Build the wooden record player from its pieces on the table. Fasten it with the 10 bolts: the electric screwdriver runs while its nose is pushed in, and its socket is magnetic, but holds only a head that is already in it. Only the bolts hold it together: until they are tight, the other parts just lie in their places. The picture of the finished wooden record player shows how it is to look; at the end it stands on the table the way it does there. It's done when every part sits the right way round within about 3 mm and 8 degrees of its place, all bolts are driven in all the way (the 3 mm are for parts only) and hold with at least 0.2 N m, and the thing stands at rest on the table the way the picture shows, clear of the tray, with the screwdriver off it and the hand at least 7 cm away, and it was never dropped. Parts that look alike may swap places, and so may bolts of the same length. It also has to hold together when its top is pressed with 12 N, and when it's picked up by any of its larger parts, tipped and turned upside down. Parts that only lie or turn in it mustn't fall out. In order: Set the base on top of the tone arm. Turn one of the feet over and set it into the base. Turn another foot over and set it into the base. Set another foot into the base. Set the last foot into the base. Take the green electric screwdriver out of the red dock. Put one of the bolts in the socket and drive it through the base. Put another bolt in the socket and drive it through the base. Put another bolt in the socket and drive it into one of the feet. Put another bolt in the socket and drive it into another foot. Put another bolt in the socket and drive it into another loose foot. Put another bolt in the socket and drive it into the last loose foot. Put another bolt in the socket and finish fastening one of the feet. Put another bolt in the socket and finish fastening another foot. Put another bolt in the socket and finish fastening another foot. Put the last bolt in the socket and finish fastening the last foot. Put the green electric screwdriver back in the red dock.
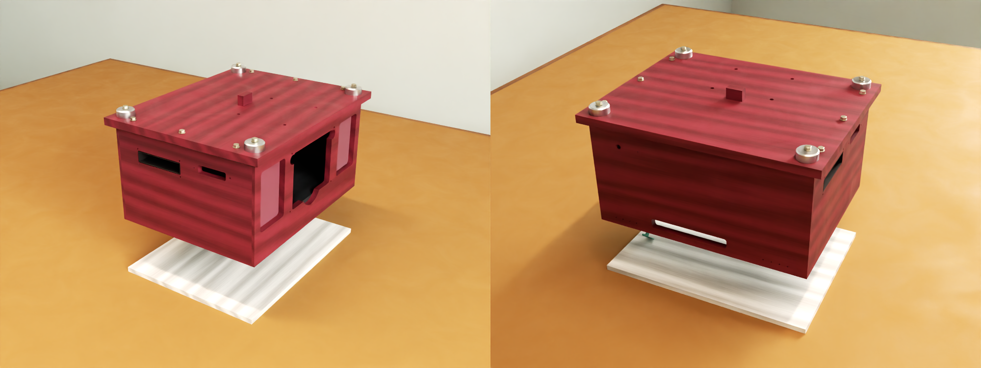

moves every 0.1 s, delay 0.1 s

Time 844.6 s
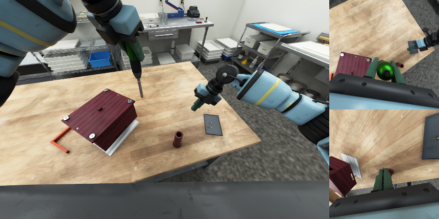C550 R530610343453588493588546491002e606566288 L474542339521590538587501451033e400533297

R473485494514477515500
R474490491514477515500
R475488491515477516500
R476489492517478516500 L500499500
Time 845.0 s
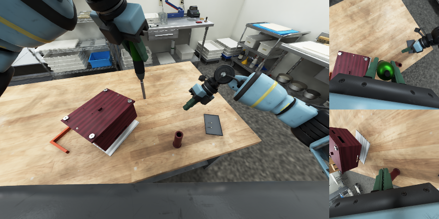C551 R518605339438578490572562532002e604570288 L476542338521590537587500451033e401531297

R476490493518480516500
R476490493519481516500
R475491492520482517500
R476492491520482517500
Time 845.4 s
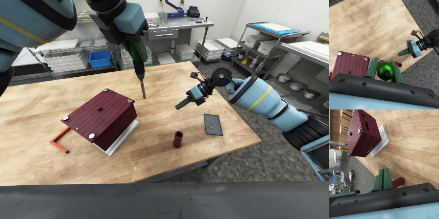C551 R508600336424564487541562567002e602576288 L476542338521590538587500451033e401531297

R477492491521483516500
R478492493522485517500
R478492494523487517500 L502499499
R479493495523488517500 L507500495e502493499
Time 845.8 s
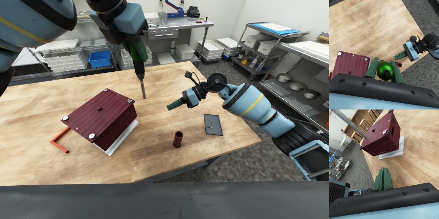C551 R497597332414548484507542590002e597584286 L476542338521590538587500451033e401531297

R478493494522488518500 L513501491
R474492493517492522500 L514502491
R473494493512495523500 L512504493
R479493496507498519500 L509500495
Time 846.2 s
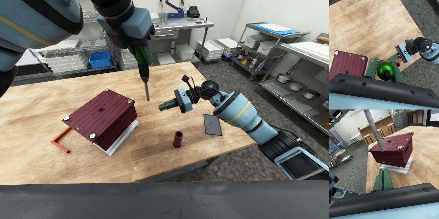C550 R487594330405527482485511598002e590594284 L481544336521590538587500451033e403531298

R486495497504499513500 L507499496
R493498498501499507500 L505499497
L504499498
R500500500500500500500
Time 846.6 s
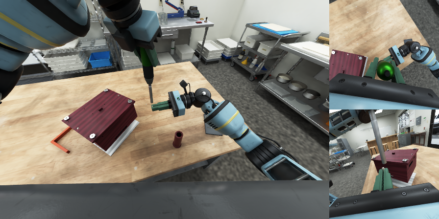C551 R481592329402508481481501598002e583602280 L484544334521590538587500451033e406530299

L500499499
hold
hold
hold
hold
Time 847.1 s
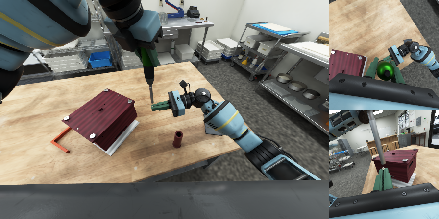C551 R481592329402508481481501598002e583602280 L484544333521590538587500451033e406530299

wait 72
L500500499
L499502498
L498503497
L497504497
L497504497
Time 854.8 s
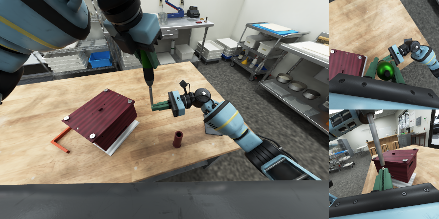C551 R481592329402508481481501598002e583602280 L484545333521590538587500451033e405531299

R500499499 L498505497501500499500
L499504498
R500500500 L499502500500500500500
L499501501
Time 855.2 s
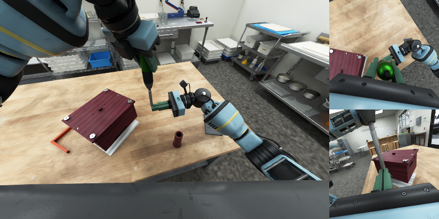C551 R481592329402508481481501598002e583602280 L483548332522590538587500451033e403533298

hold
L499500499
L500499497
L501500498500498500500
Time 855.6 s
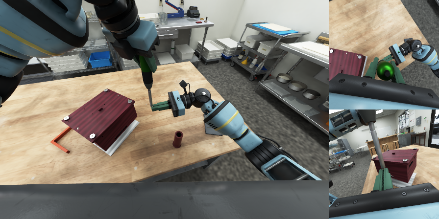C551 R481592329402509481481501598002e583602280 L483548332522590538587500451033e403533298

L502500499500493500500
L501500501500488500500
L500500502500485500500
L499499502500482500500
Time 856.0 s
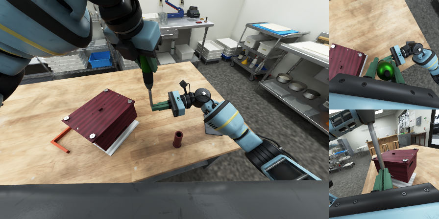C551 R481592329402508481481501598002e583602280 L483548332516590541593500463033e405532299

L497499502500481499500
L496500501500481499500
L496500500500481500500
L497500499501480501500
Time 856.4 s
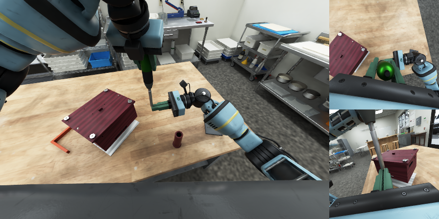C551 R481592329402508481481501598002e583602280 L482548332505590543600499490033e409529300

L498499498501480501500
L499500499500481500500
L499500499500482500500
L499500500500481500500
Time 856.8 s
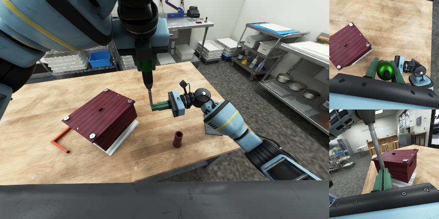C551 R481592329402508481481501598002e583602280 L481548332492590543598500520033e414527300

L499500500500481500500
L498500500500481500500
L498499499500481500500
L498499498500481500500
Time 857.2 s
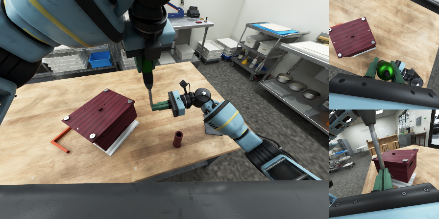C551 R481592329402508481481501598002e583601280 L480548332480590538588500547033e419524301

L498500498501481500500
L499500498501484500500
L499500499500491500500
L500500500
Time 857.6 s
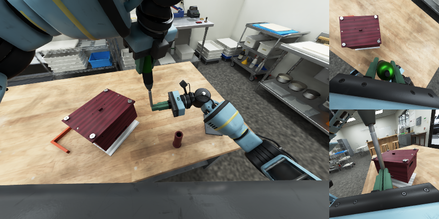C551 R481592329402508481481501598001e583602280 L480548331470590532574500568033e422518299

hold
hold
Le499496498
hold
hold
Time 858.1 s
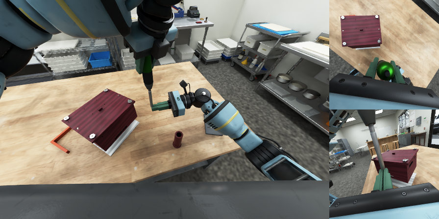C550 R481592328402508481481501598001e583601280 L480548331470590532573500568033e422516298

hold
hold
hold
hold
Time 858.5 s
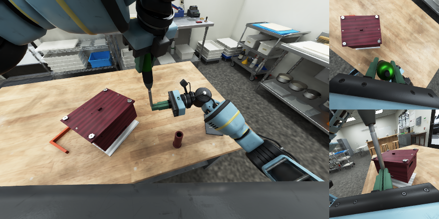C551 R481591328402509481481501598001e583601280 L480547331470590532573500568033e422515298

hold
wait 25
R500500500500500500514
R500500500500500500512 Le499496499
R499501500e499497500 L500500500
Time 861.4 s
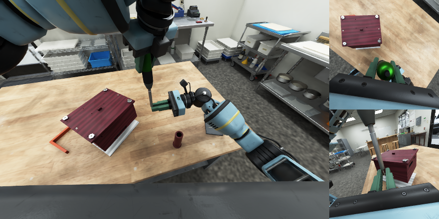C551 R481591328402509481481501598015e583601280 L480548331470590532573500568033e422515298

L500499499e499491496
R501507499499500499500 L499503499499500501500
R507495503500500496500 L500489500e499484493
R512504501497501489500 L499494499e499488494
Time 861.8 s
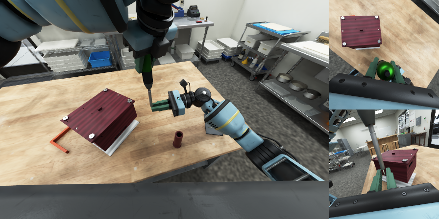C551 R481591329402509481481501598013e583601281 L479547331470590532573500568033e422513297

R521507503494502482500 L496494500e496489494
R527510504490504477500 L494496499e493492495
R526506505485507478500 L492496497501503500500e488491494
R522508503479511481500 L488501494500508500500e481493493
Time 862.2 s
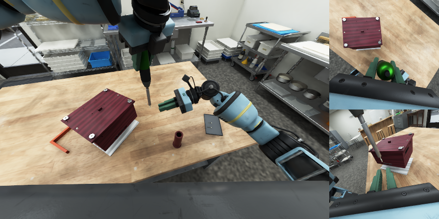C551 R490594330407534483488517598013e592592284 L477546331470590532574500568033e420509295

R521506503477512482500 L478501490500515500500e466489485
R521507503477513482500 L468500486500521500500e453489478
R521507503478514483500 L462499481499525500500
R522507504480516484500 L460498478499527500500e439509474
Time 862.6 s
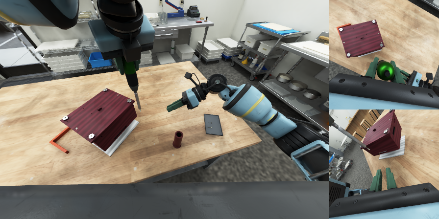C551 R499597331416552485515549586013e599583286 L467546326479590539588500547033e406504288

R524509504480518484500 L459502479500528500500
R525509503480518483500 L459502480500529500500
R524508503481518483500 L459500478500529500500
R522509503482519484500 L459499476500529500500e448526456
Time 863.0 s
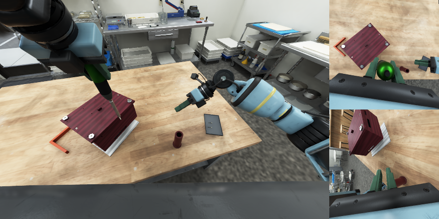C551 R510601333427568488548563561013e604575286 L449546316498590544600500505033e380511276

R523510504483521485500e506485499 L459499477499529500500
R526510505485523485500 L460500480500528500500
R527516502485524484500 L462507482499525501500
R525506504487523484500 L468503485501519501500
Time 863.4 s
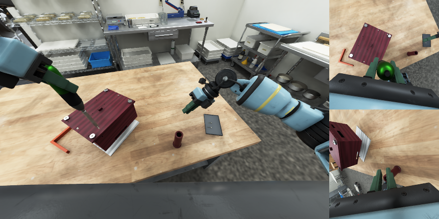C551 R521607335441580491577559524013e607570286 L431548307517590541593499464033e359526256

R525512502487524485500 L479507490500511501500
R526512503489525486500 L489507495
R526512503490526486500 L497504498
R525511504491527485500 L500500499
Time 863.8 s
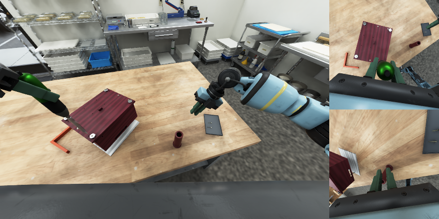C551 R532611336457590494589541483013e610566286 L423551303521590539587500451033e353533244

R524513503492527485500
R523514503493527486500
R522514503495527487500
R522514503497528487500
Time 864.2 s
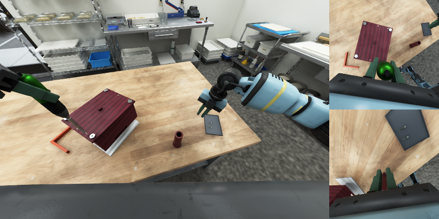C551 R542617338476597497581519444013e611563286 L423551303521590538587500451033e353534244

R521514503498528487500
R520515502499528487500
R518516502499529489500
R517518502499530492500
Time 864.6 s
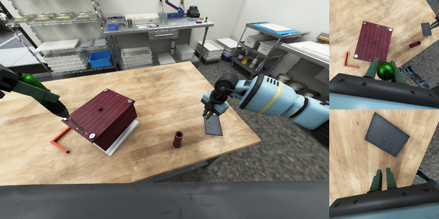C551 R551623339494600501552504415013e611563286 L423551303521590538587500451033e353534244

R515519502499531495500
R514518502499531498500e502505497
R513518501500531500500
R512520500500529500500
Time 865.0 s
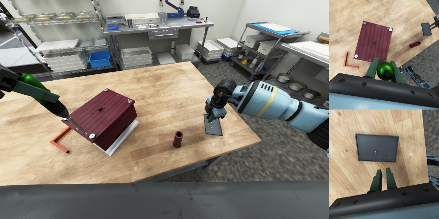C551 R558631340501600500508500400013e610566285 L423551303521590538587500451033e353533244

R511528499500522500500
R510532499501514500500
R508526499500508500500
R505516500500504500500
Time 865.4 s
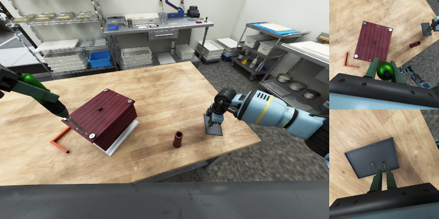C551 R563643339501600500479500402013e611571282 L423551303521590538587500451033e353533244

R502507500
hold
R500500500
hold
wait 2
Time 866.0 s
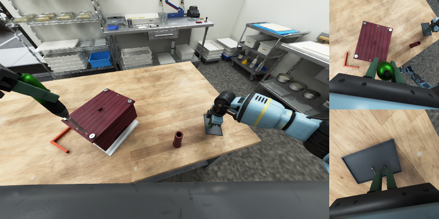C551 R563646340501600500477500403013e611573282 L423551303521590538587500451033e353533244

hold
R500500500500501500500
hold
R500500500500500500500 Le500507504
Re501498501 Le501511507
Le501511508
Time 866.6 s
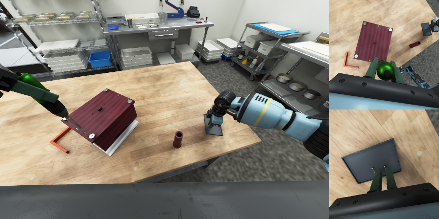C550 R563645339501600500476500403013e611573281 L423550303521590539587500451033e353533244

Re499494500 Le501507506
L500502500499500500500e501512508
Le502509507
Re499501499 Le502513510
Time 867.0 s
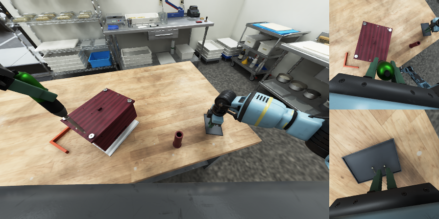C550 R563644340500600501476501403013e611571282 L423550303521590539587500451033e353538247

Le503512510
Le504513510
Re500503500 Le504516512
Le505515513
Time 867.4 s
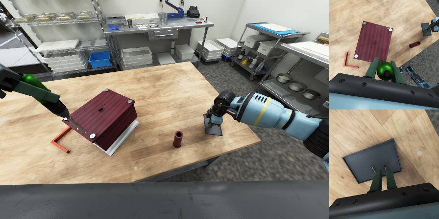C550 R563647340501600500476500403013e611573283 L423552304521590538587500451033e355545253

Le507518516
Le509517516
Le509518517
hold
